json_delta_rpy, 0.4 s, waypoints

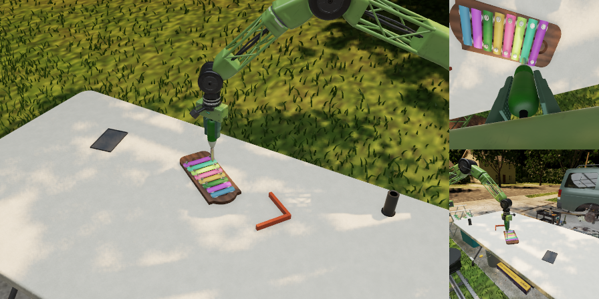R 1049 59 142, -1 0 -100, 90 -44 -1, 36. Base. Camera 812 1473 1123, 11 -80 -59, -99 -14 1

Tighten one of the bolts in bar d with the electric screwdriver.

{"arm": {"position": {"x": -0.7, "y": 0.9, "z": -5.4}, "rotation": {"roll": -0.2, "pitch": 0.0, "yaw": -0.1}, "grip": 0.20}}
